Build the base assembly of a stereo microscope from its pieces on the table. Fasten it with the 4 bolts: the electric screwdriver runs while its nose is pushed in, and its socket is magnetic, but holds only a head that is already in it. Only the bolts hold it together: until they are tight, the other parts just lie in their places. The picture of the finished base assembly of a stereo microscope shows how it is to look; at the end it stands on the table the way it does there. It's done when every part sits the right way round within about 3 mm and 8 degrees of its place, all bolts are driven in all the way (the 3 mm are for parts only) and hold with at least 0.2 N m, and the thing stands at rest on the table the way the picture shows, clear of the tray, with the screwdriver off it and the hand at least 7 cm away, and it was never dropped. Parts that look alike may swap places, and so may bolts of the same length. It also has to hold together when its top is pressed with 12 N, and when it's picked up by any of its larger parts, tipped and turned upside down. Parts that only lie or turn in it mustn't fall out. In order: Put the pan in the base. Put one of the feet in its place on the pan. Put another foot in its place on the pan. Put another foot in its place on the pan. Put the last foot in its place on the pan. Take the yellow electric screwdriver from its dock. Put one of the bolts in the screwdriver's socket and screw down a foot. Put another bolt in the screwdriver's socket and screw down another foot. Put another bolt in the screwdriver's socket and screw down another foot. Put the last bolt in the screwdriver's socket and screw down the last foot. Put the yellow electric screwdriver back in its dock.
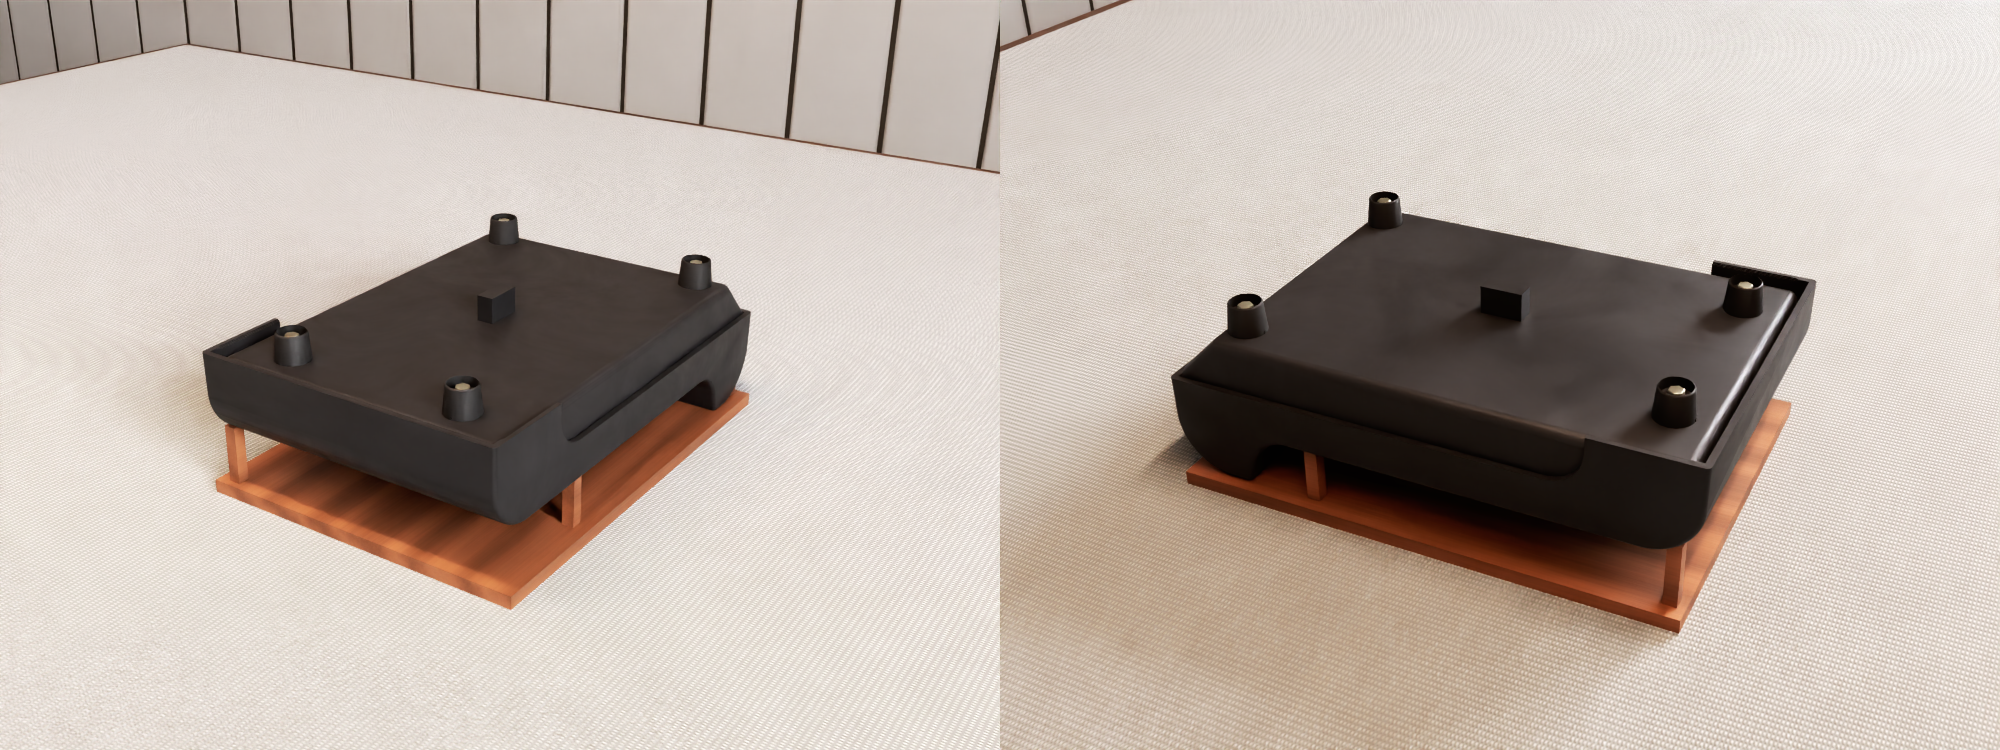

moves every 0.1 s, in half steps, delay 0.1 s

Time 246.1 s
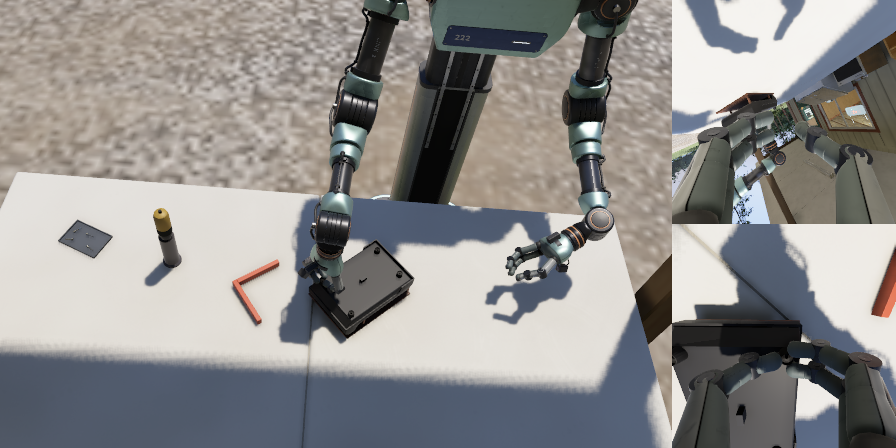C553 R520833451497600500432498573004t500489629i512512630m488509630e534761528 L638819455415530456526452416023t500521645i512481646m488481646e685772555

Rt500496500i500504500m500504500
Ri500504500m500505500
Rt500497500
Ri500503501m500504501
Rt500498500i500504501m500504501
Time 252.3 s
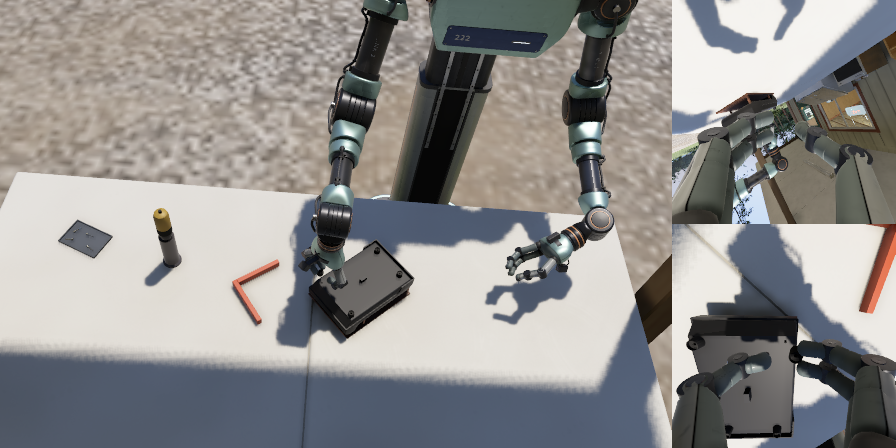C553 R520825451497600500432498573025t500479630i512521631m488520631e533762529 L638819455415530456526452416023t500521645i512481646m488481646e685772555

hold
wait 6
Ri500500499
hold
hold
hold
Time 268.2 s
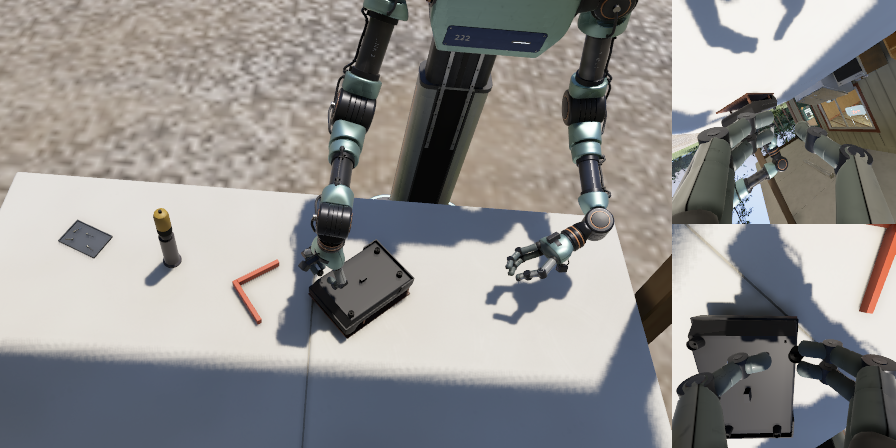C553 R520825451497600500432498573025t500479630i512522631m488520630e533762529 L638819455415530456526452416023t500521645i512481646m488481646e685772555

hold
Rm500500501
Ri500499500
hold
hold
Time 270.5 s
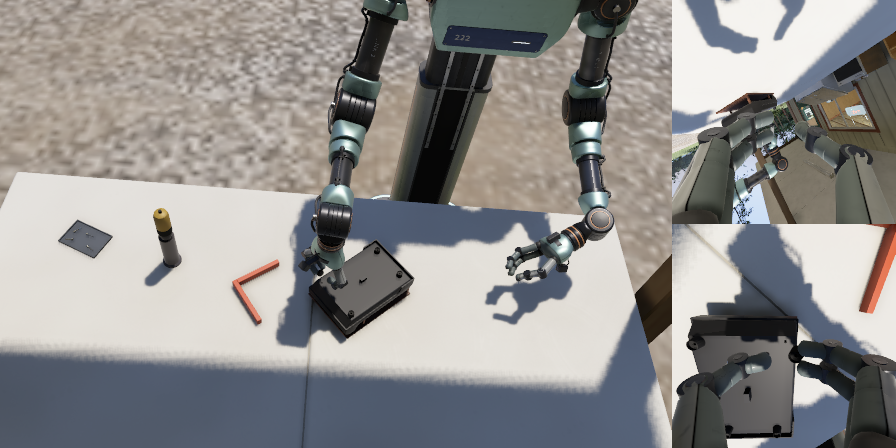C553 R520825451497600500432498573025t500479630i512521631m488520631e533762529 L638819455415530456526452416023t500521645i512481646m488481646e685772555

hold
hold
hold
Rm500499500
hold
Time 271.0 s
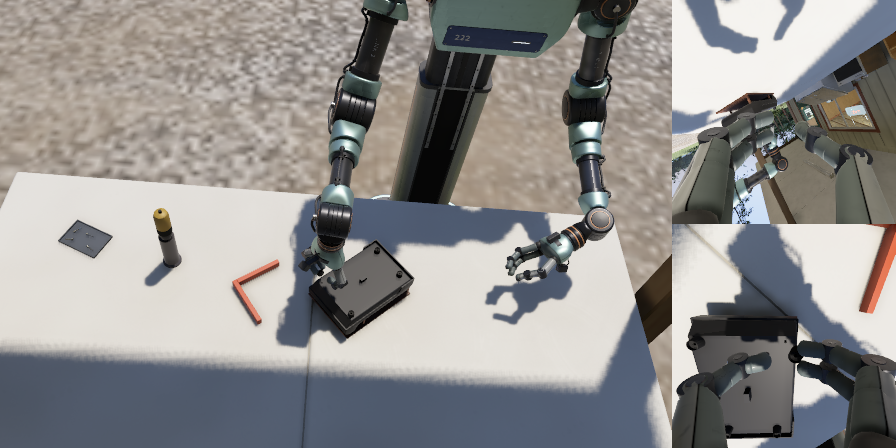C553 R520825451497600500432498573025t500479630i512521631m488520631e533762529 L638819455415530456526452416023t500521645i512481646m488481646e685772555

hold
hold
Ri500500499m500501500
hold
hold
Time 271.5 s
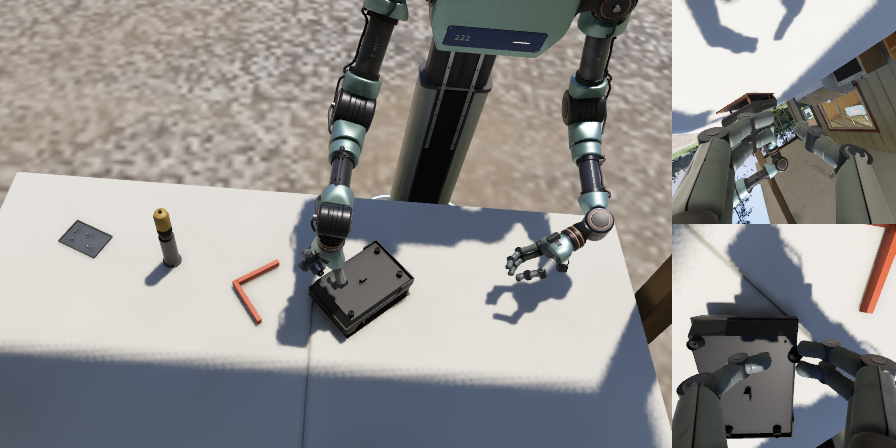C553 R520825451497600500432498573024t500479630i512521630m488519630e533762529 L638819455415530456526452416023t500521645i512481646m488481646e685772555

hold
hold
hold
Ri500499500
hold
Ri500499501
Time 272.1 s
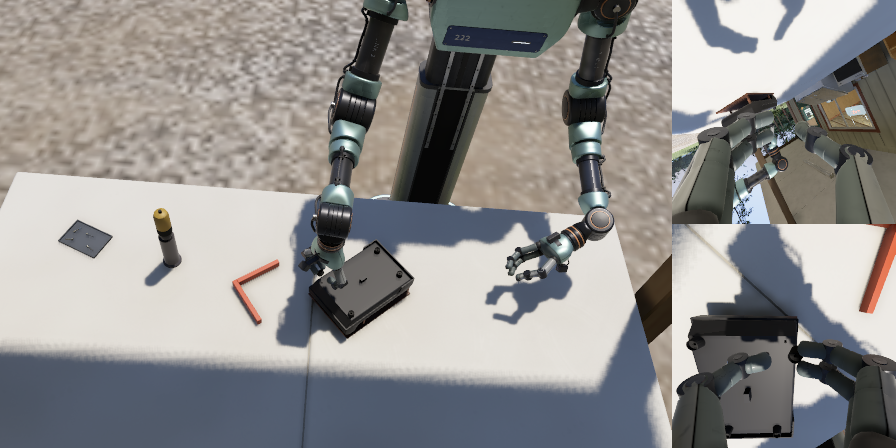C553 R520825451497600500432498573024t500479630i512521630m488520630e533762529 L638819455415530456526452416023t500521645i512481646m488481646e685772555

hold
hold
hold
hold
Rm500501501
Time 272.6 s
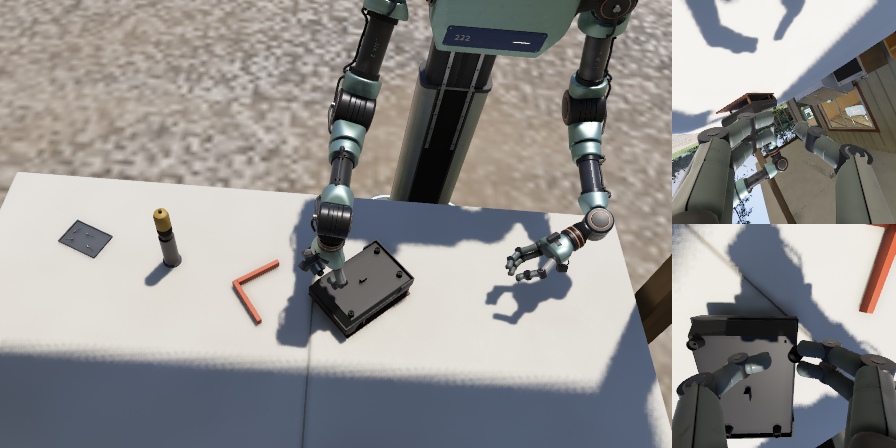C553 R520825451497600500432498573024t500479630i512521631m488520630e533762529 L638819455415530456526452416023t500521645i512481646m488481646e685772555

hold
R503502499
R505504498i500500499
R506506496
R504506495
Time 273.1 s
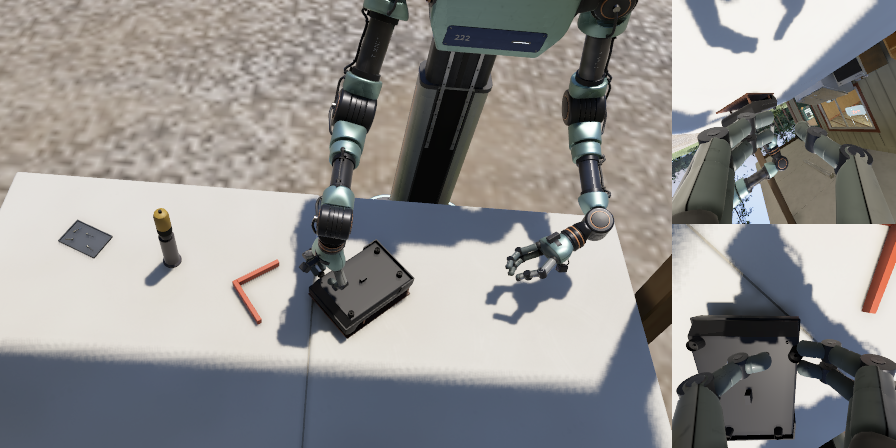C553 R521827450497600500432498573025t500479630i512521630m488521631e534761528 L638819455415530456526452416023t500521645i512481646m488481646e685772555

R504506495i500501500
R506506496m500500499
R505506498
R503506499
R503508499
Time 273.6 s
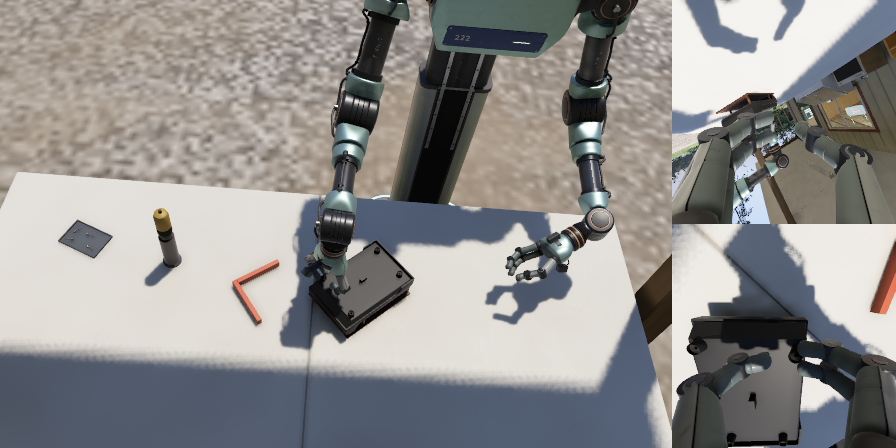C553 R522829449497600500432498573025t500479630i512521630m488521631e535761527 L638819455415530456526452416023t500521645i512481646m488481646e685772555

R503508499
R502506501
R500504500
R499504502m500499500
R501502503
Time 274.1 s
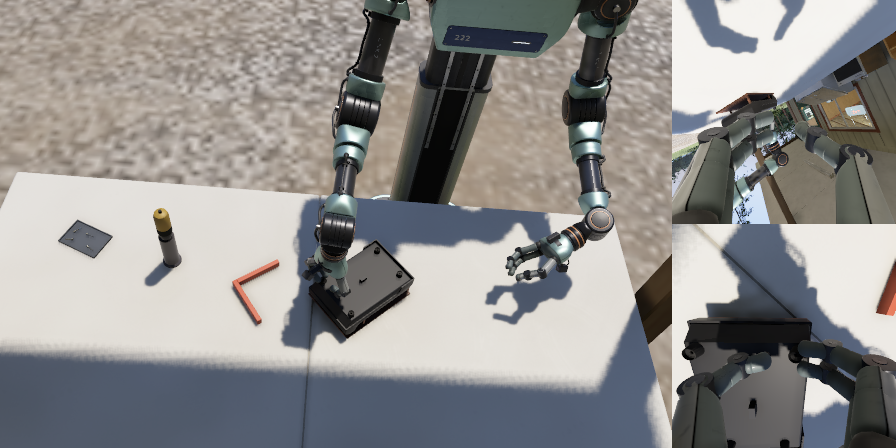C553 R522831448497600500432498573025t500479630i512522630m488520630e535760526 L638819455415530456526452416023t500521645i512481646m488481646e685772555

R501502503
R501504503
R498502504
R498502504i500499500
R497500505m500501500
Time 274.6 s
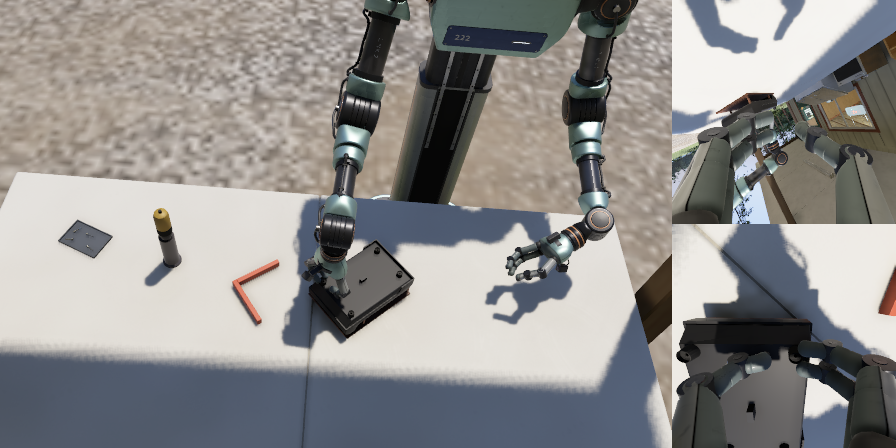C553 R522832449497600500432498573024t500479630i512522630m488519630e535760526 L638819455415530456526452416023t500521645i512481646m488481646e685772555

R496500507
R494500508i500499500
R495498506
hold
hold
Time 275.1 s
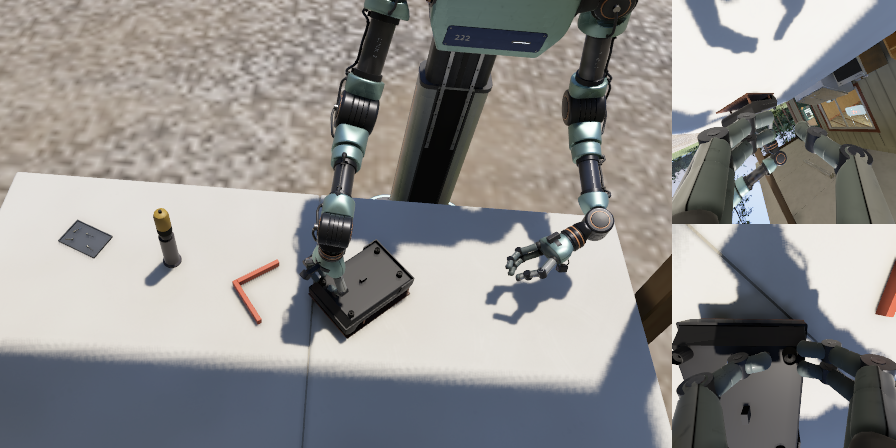C553 R521833450497600500432498573024t500479630i512520630m488520630e535761527 L638819455415530456526452416023t500521645i512481646m488481646e685772555

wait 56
R499494502
R499488502
R501480503
R501474503
R499462502
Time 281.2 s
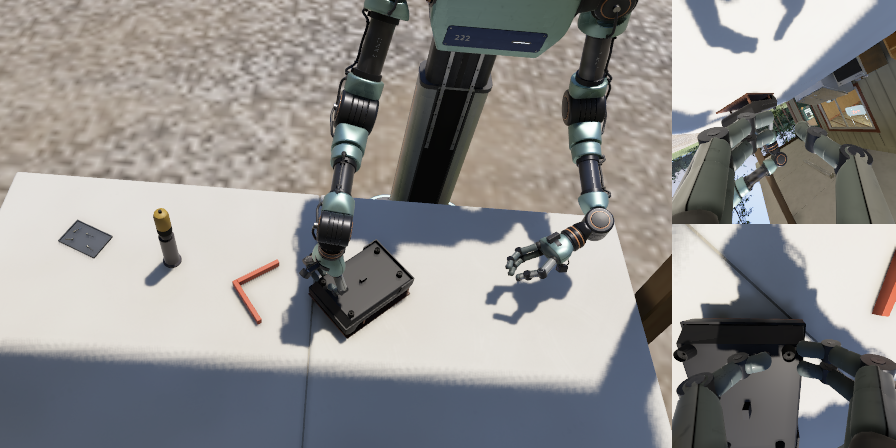C553 R521831450497600500432498573024t500479630i512520630m488520630e534761528 L638819455415530456526452416023t500521645i512481646m488481646e685772555

R499450502
R500446500
R502450501
R501462503
R501476503
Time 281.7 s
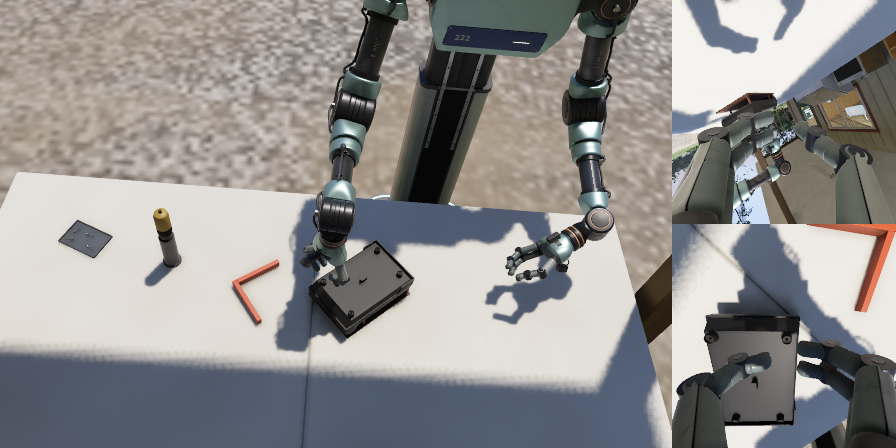C553 R521818450497600500432498573024t500479630i512520630m488520630e533761529 L638819455415530456526452416023t500521645i512481646m488481646e685772555

R501486503
hold
hold
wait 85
R502494501498500499500 L499496502496500498500t500501500i500498500m500498500
R504490497 L496492498490502497500
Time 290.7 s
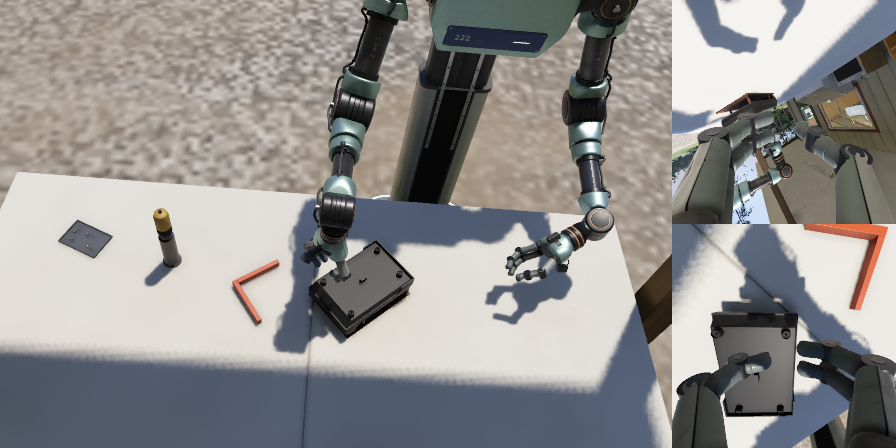C553 R521815450497600500432498573024t500479630i512520630m488520630e532761529 L638819455415530456526452416023t500521645i512481646m488481646e685772556

R503480495493498501500 L489484495480504495500t500503500i500497500m500496500
R505468489488496501500 L483476489469506491500
R507458486486496502500 L480470486459510489500t500505500i500495500m500495500
R509450482486498502500 L479466483451512487500i500496500
R511446478483498503500 L478464482444512486500t500505500i500495500m500495500
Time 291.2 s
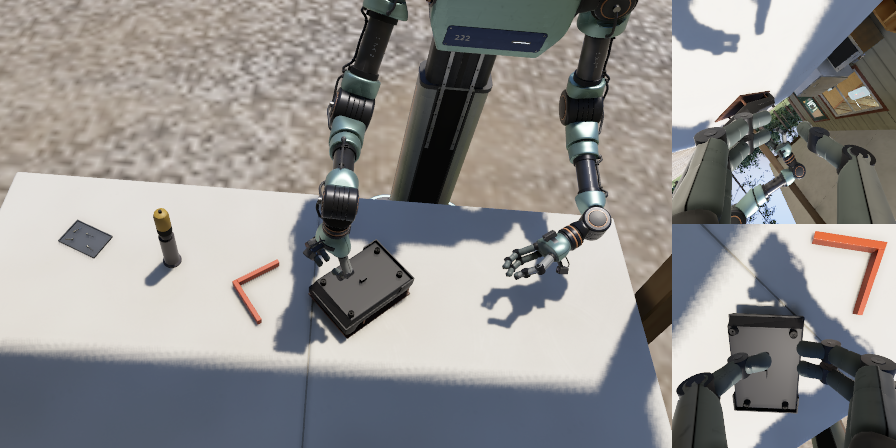C553 R522809447497600492430503571024t500479630i512520630m488520630e532762530 L635815453415525454519433429030t500524645i512477646m488477646e683772555

R510444476481496502500 L479466483442512487500
R509446478483496503500 L480468486444510486500t500504500i500495500m500496500
R509444478483496503500 L478468485444510486500t500503500
R508448479483496503500 L480468486444512486500t500504500i500496500m500496500
R507454481484496501500 L483470485443512485500i500497500
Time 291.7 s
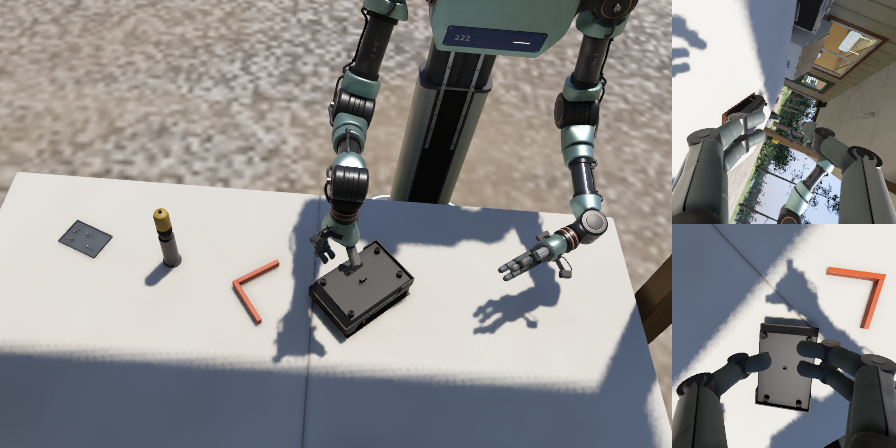C553 R524794440495597476428513568024t500479630i512520630m488520630e532761529 L628806448412512454502404472042t500530645i512471646m488471646e680772551

R507464486488496501500 L483472485444512483500t500504500i500496500m500495500
R504476491493498501500 L482472487445512484500m500497500
R502486496496500500500 L482472487444512486500t500504500i500496500m500496500
L482472487444512486500
L482470487443512485500t500505500i500496500m500495500
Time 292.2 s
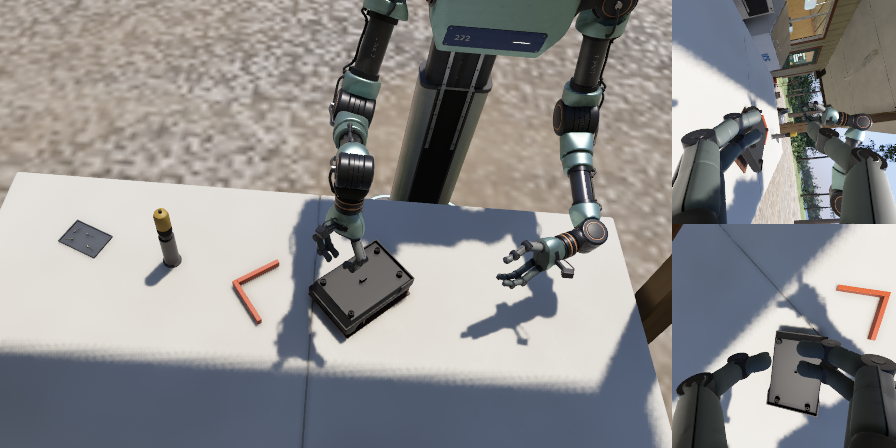C553 R526786436495594467426518565024t500479630i512520630m488520630e532761529 L623798444408502460488404524051t500535645i512466646m488467646e677771543

L485472486445512484500
L485472486445512484500t500505500i500495500m500495500
L483468485444512486500
L479466483443512485500t500504500i500495500m500496500
L478466482443512485500t500503500m500497500
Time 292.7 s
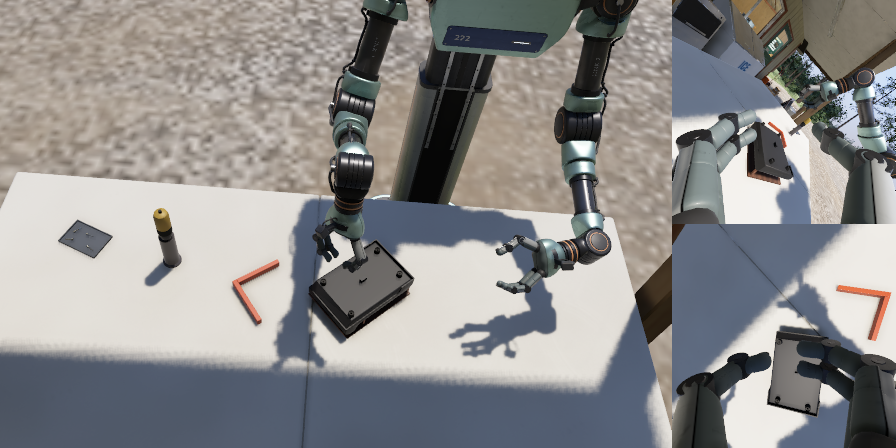C553 R526786436495594467426519565024t500479630i512520630m488520630e532761529 L618791440404497472481432571062t500540645i512461646m488461646e675768533

L478464482443512485500t500505500i500495500m500495500
L477462484444512483500
L478464485449510486500t500505500i500495500m500495500
L478466485454510489500
L484472488464508491500t500503500i500496500m500496500
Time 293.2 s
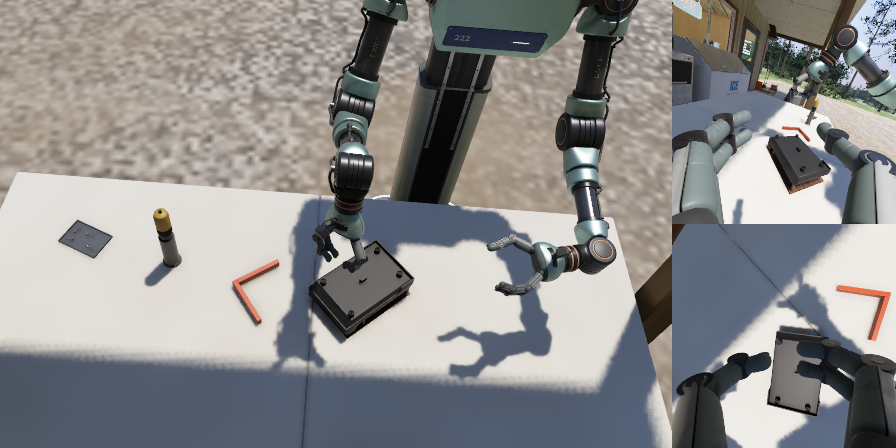C553 R525786436495594467426519565024t500479630i512520630m488520630e532761529 L612782435401498484484480597073t500546645i512456646m488456646e672763522

L489480490477504493500i500498500m500498500
L495488496487502496500
hold
hold
hold
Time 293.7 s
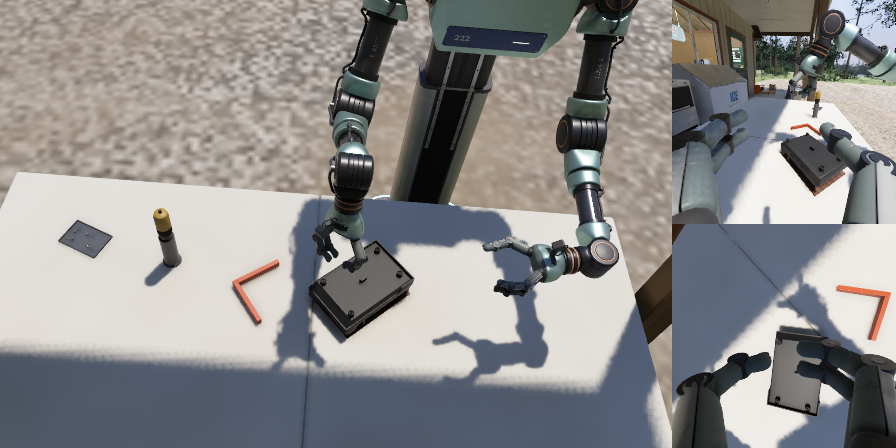C553 R525786436495594467426519565024t500479630i512520630m488520630e532761529 L609778433401501488488501599079t500549645i512453646m488453646e670760518

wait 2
B500499500
B499494500
B497488500
R496498503 B495481500
B494475500
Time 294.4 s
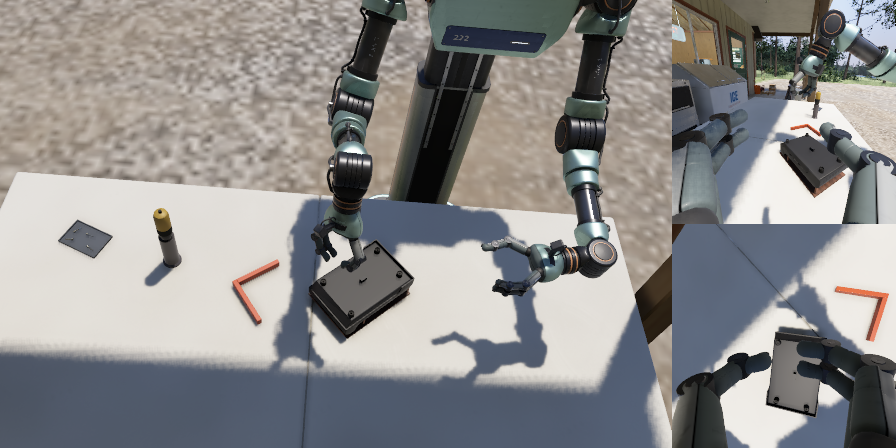C553 R524786436494594467426518565024t500479630i512520630m488520630e530761529 L608778433401501488488500599079t500549645i512453646m488453646e668760519

B493468500
B492463500
B491458500
B490452500
B488448500
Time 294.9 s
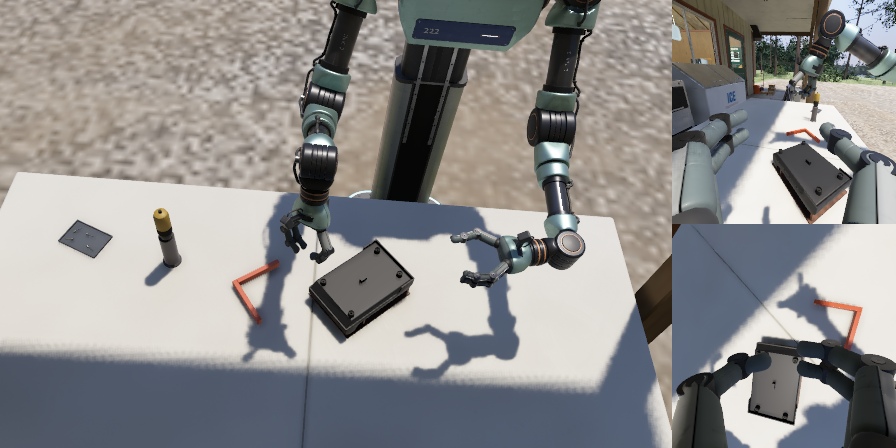C553 R503786442494594467426518565024t500479630i512520630m488520630e506761535 L587778439401501488488500599079t500549645i512453646m488453646e645760525

B487444500
B487440500
B486435500
B485435500
B485433500
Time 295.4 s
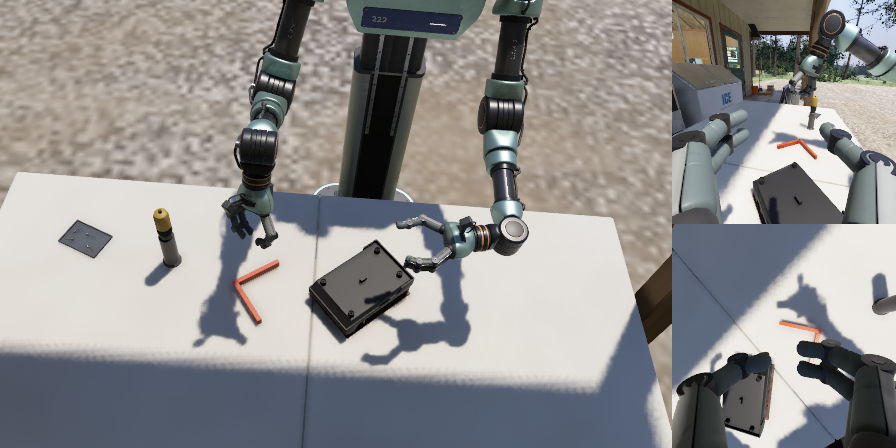C553 R470786450495594467426519565024t500479630i512520630m488520630e474761544 L554778447401501488488500599079t500549645i512453646m488453646e612760533

B484430500
B484429500
B484428500
B484429500
B484429500
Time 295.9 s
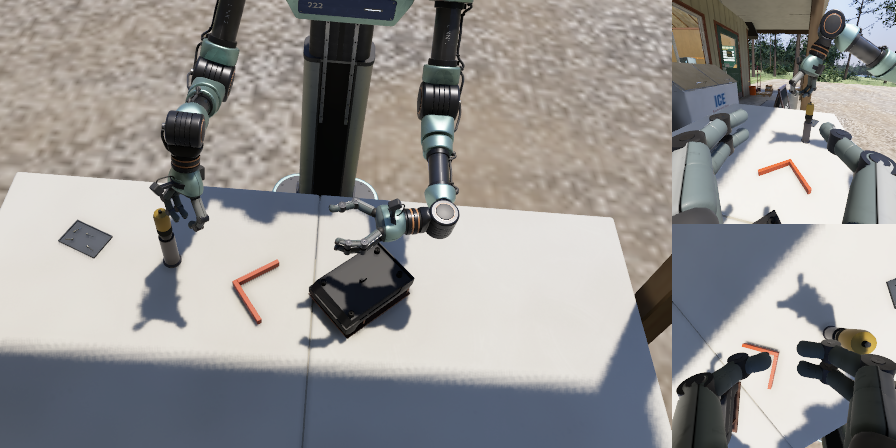C553 R433786460495594467426519565024t500479630i512520630m488520630e435761554 L516778457401501488488500599079t500549645i512453646m488453646e573760543

L499498502 B485433500
B486435500
B486437500
B486439500
B487443500
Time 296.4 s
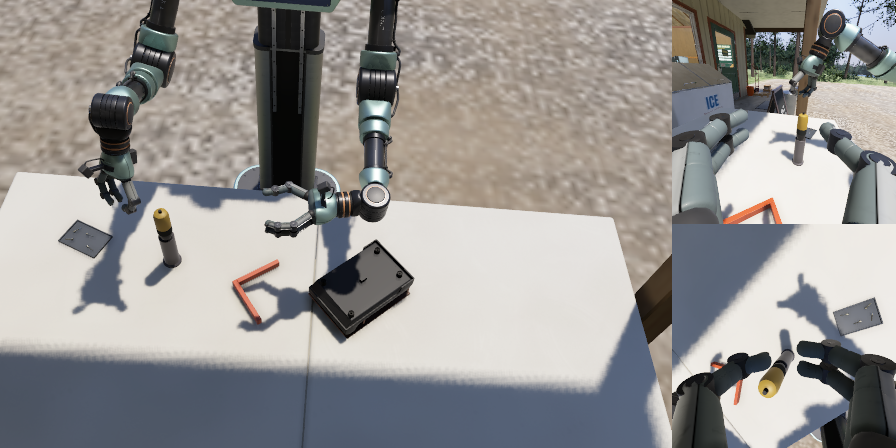C553 R399786469495594467426519565024t500479630i512520630m488520630e406761562 L483778466401501488488500599079t500549645i512453646m488453646e544760551

B489448500
B490453500
B490457500
B491463500
B493469500
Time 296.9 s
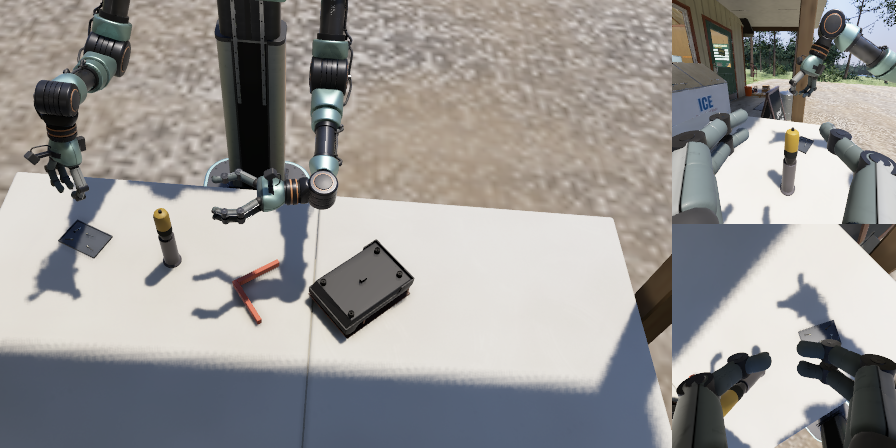C553 R371786476495594467426519565024t500479630i512520630m488520630e378761569 L455778473401501488488500599079t500549645i512453646m488453646e516760558

B494474500
B496480500
B497486500
B499493500
hold
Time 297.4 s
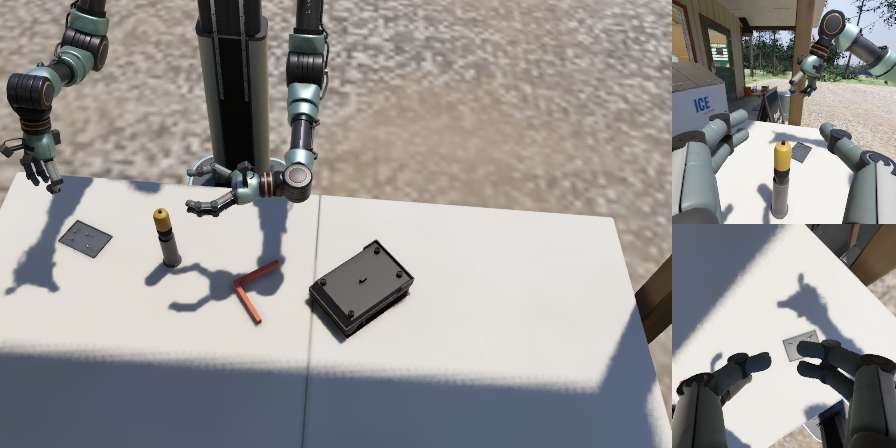C553 R358786480495594467426519565024t500479630i512520630m488520630e365761572 L442778476401501488488501599079t500549645i512453646m488453646e503760561

hold
hold
hold
hold
hold
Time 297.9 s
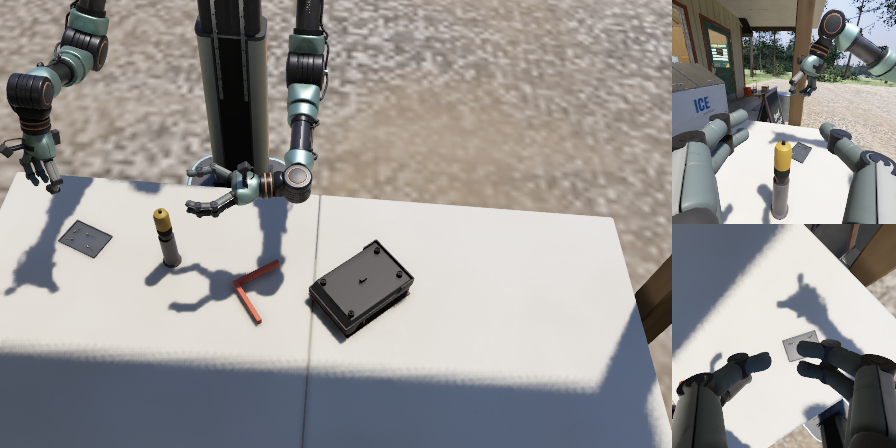C553 R359786480495594467426519565024t500479630i512520630m488520630e365761572 L442778476401501488488500599079t500549645i512453646m488453646e503760562

hold
hold
hold
hold
L501498503
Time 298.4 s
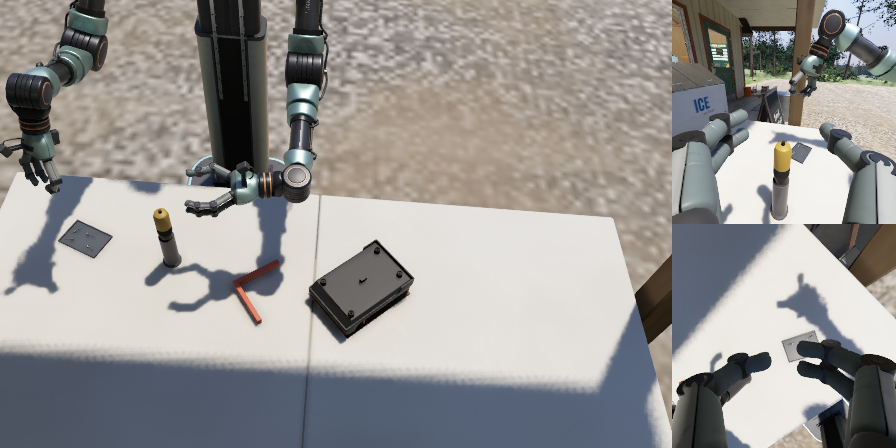C553 R358786480495594467426519565024t500479630i512520630m488520630e365761572 L442778476401501488488500599079t500549645i512453646m488453646e503760562

R501506503 L501506503e500504496
R501518503e502520496 L501518503e500518496
R501534503e502534496 L501532503e499534497
R501544503e502546496 L501544503e499546497
R501554503e502556496 L501554503e500556496
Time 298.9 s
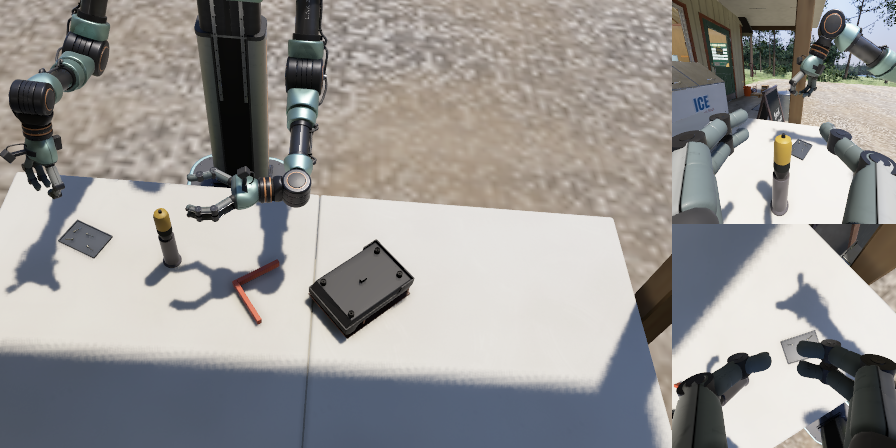C553 R358793480495594467426519565024t500479630i512520630m488520630e365768573 L442785476401501488488500599079t500549645i512453646m488453646e503767562

R501558503e500564496 L501558503e500564496
R501562503e499570493 L499562502e500572496
R499560502e498576490 L499562502e500578496
R499556502e497578487 L500556500e500582496
R502546501e498576486 L501546498e502582496
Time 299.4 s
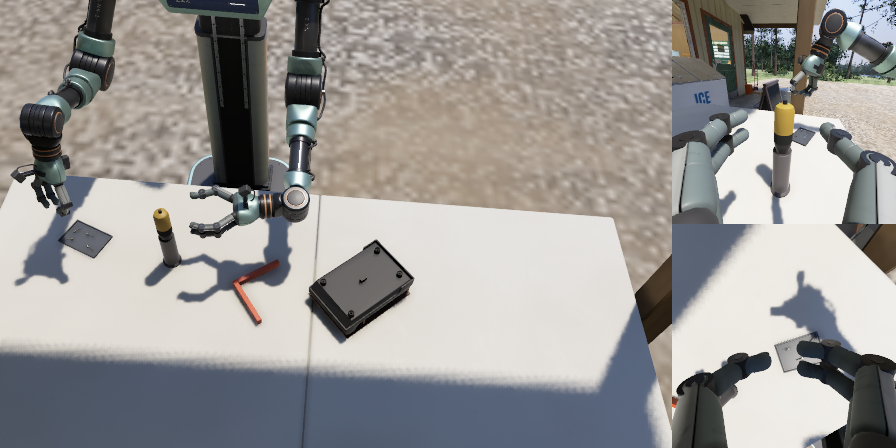C553 R358809480495594467426519565024t500479630i512520630m488520630e365779574 L442801477401501487487500599079t500549645i512453646m488453646e503777562

R502536501e496568485 L501536498e502576496
R501522503e496556485 L502524501e502564496
R499506502e496536485 L502508501e502544496
hold
hold
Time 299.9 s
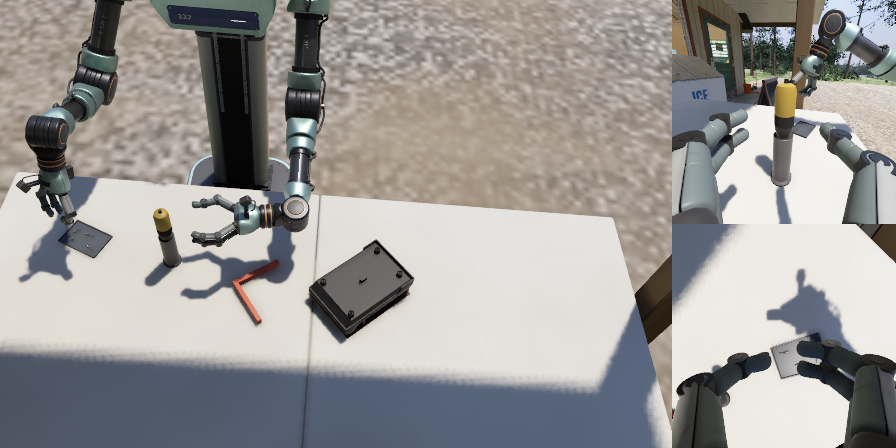C553 R358816480495594467426519565024t500479630i512520630m488520630e365790573 L442808476401501488488500599079t500549645i512453646m488453646e503789562

hold
hold
hold
hold
L496500503
L491500505
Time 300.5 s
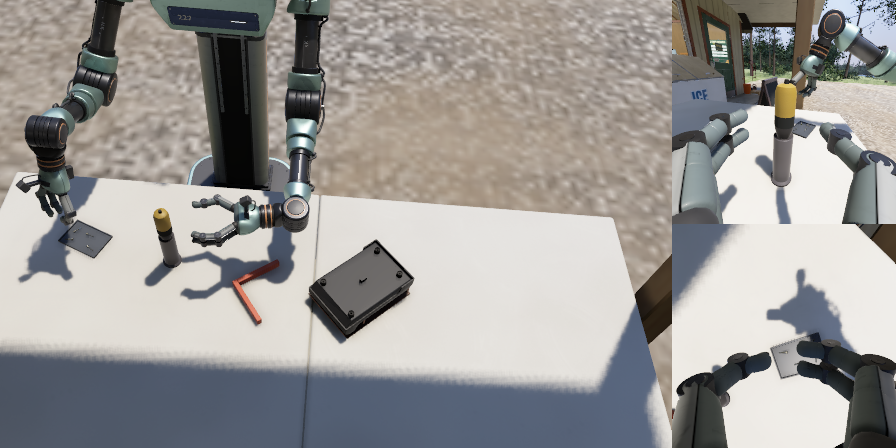C553 R358816480495594467426519565024t500479630i512520630m488520630e365791572 L442808476401501488488501599079t500549645i512453646m488453646e503790562

R501498503 L479502506
L459504502
L445506498
L443506494
L453506497
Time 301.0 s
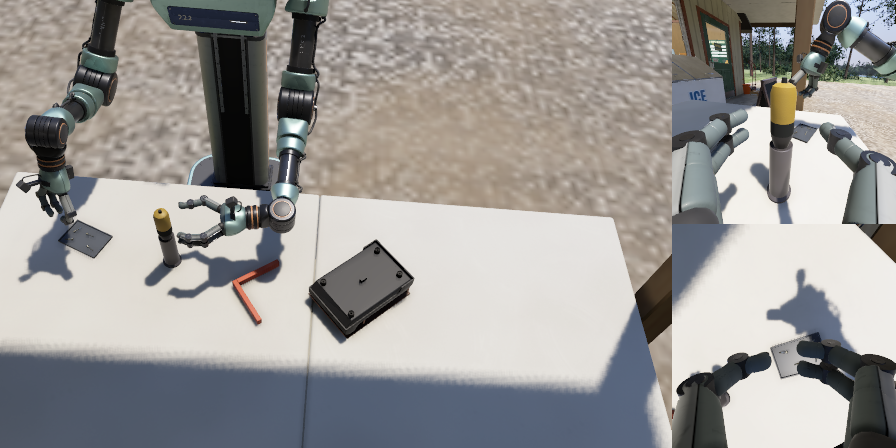C553 R358816480495594467426519565024t500479630i512520630m488520630e365791572 L432809476401501488488500599079t500549645i512453646m488453646e498789561

L467504499
L484502501
hold
hold
hold
hold
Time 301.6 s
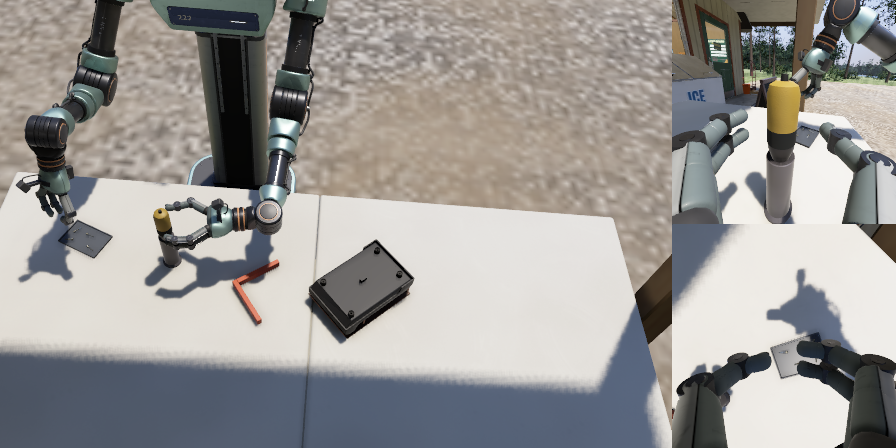C553 R358816480495594467426519565024t500479630i512520630m488520630e365791572 L426810475401501488488500599079t500549645i512453646m488453646e493787558

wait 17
L499498502t500499500i500501500m500501500
L495498502t500493500i500505500m500505500
L493498501499500502500t500485499i500511500m500511500
L491500500t500477497i500518499m500518499
L490500502t500477496i500519498m500519498
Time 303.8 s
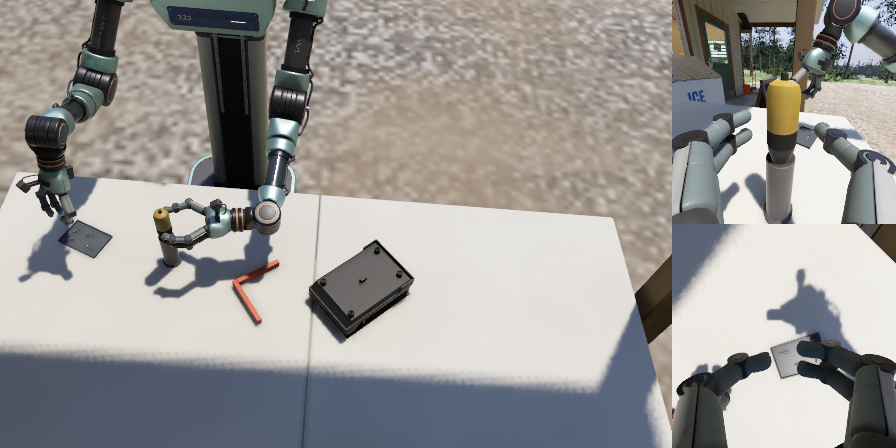C553 R358816480495594467426519565024t500479630i512520630m488520630e365791572 L424811475401500488488501599057t500536645i512462646m488462646e493786557

L494498504t500475494i500522496m500522496
L496498503t500479494i500520496m500520496
Lt500509504i500497502m500497502
Lt500512504m500495502
Lt500513504i500495502
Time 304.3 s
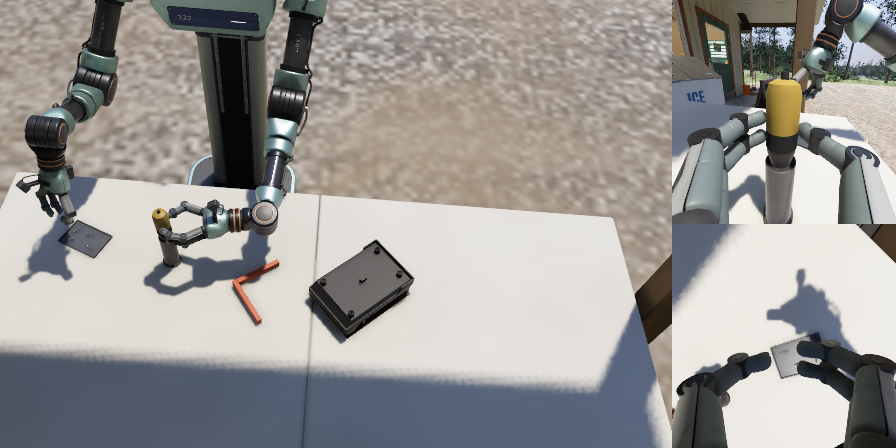C553 R358816480495594467426519565024t500479630i512520630m488520630e365791572 L423811475401500488488501599035t500525644i512473646m488473646e492786557

Lt500506501
Lt500500499i500499500m500499500
Lt500497499
Li500501499m500501500
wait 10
L499498502
hold
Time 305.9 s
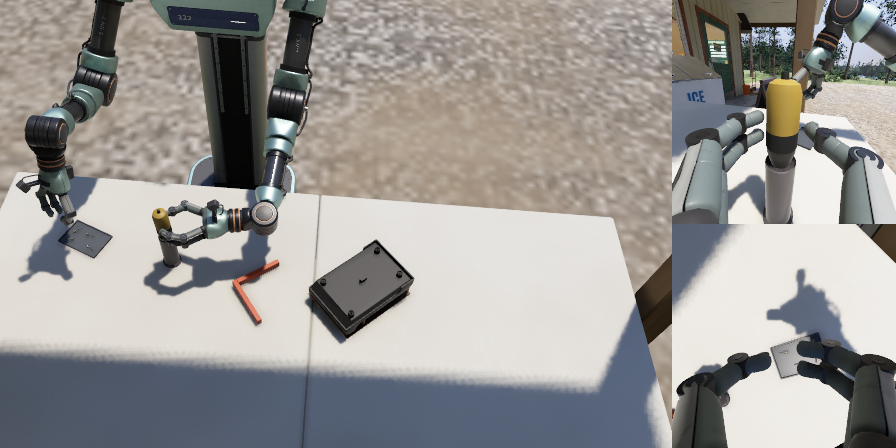C553 R358816480495594467426519565024t500479630i512520630m488520630e365791572 L423811475401500488488501599044t500531646i512470646m488470647e492786557

hold
L501496503
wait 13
Lt500499500m500501500
Lt500494499i500504499m500504499
Lt500488497i500508498m500509498
Lt500483495i500513497m500513497
Li500511498
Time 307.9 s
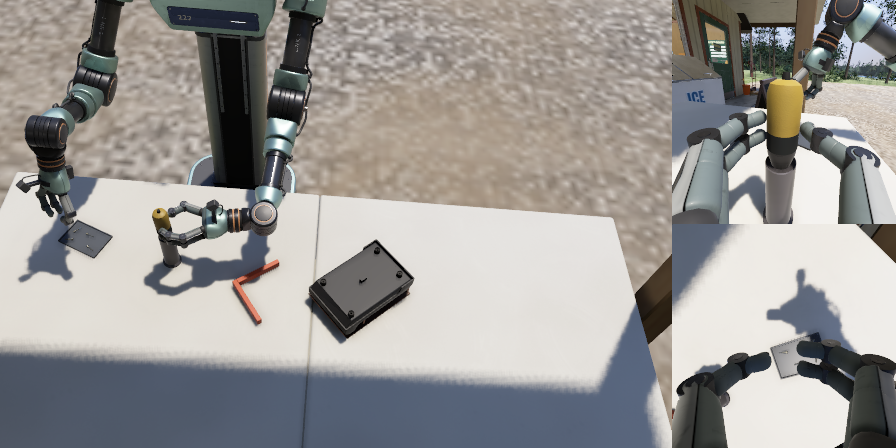C553 R358816480495594467426519565024t500479630i512520630m488520630e365791572 L423811475401500488488501599033t500524644i512475645m488474646e492786557

Lt500480493i500517496m500517495
Lt500478491i500518495m500519494
Lt500476491i500519494m500520494
Li500519494m500520494
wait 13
Li500520494
Lt500488496i500510497m500511497
Lt500501500i500501500m500501500
Lt500501500i500499500m500499500
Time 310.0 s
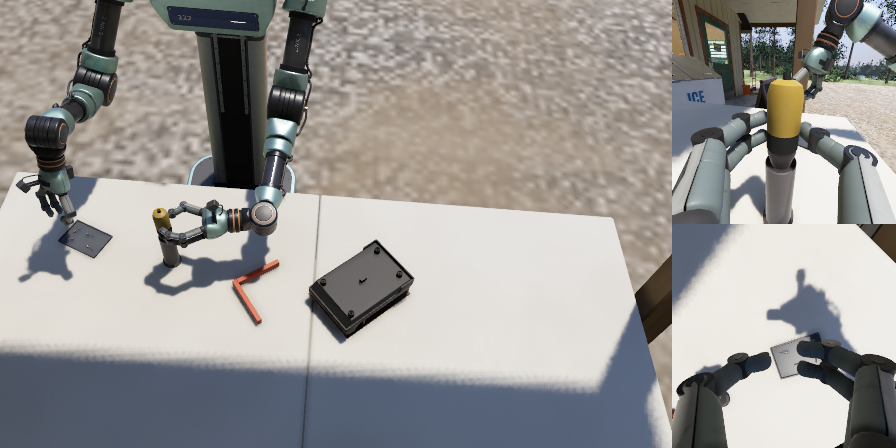C553 R358816480495594467426519565024t500479630i512520630m488520630e365791572 L423811475401500488488501599031t500524644i512476646m488476646e492786557

Lt500502500i500497500m500497500
Lt500502500i500497500m500497500
Lt500502500
hold
Lt500503500i500499500m500499500
Li500499500m500499500
Li500498500
Lt500502500m500499500
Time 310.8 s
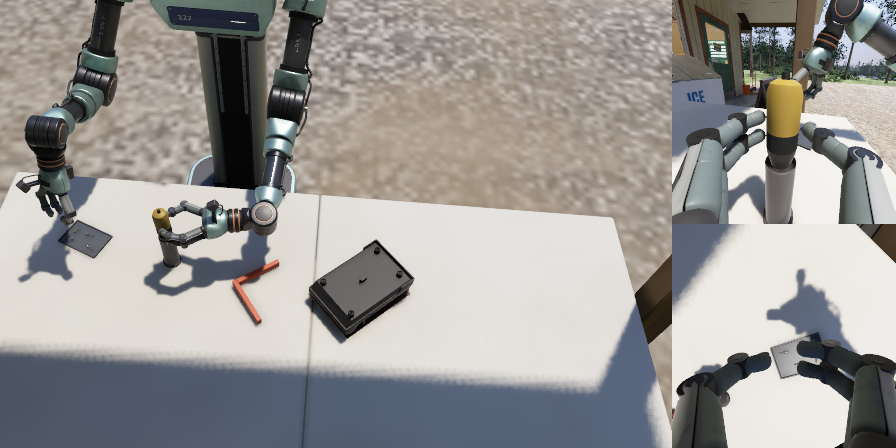C553 R358816480495594467426519565024t500479630i512520630m488520630e365791572 L423811475401500488488501599041t500529645i512472646m488471646e492786557

Lt500501501
Lt500501501
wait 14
L500498504500500496500
hold
L501496503
hold
